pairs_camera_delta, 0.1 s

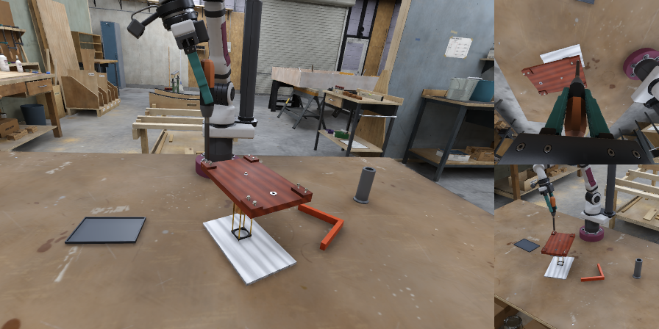R -84 -144 542, 28 86 43, -19 -39 90, 29. Camera 407, 7 -92 -38

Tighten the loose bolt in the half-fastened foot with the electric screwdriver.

position x=+0 y=-1 z=+0 grip=-29
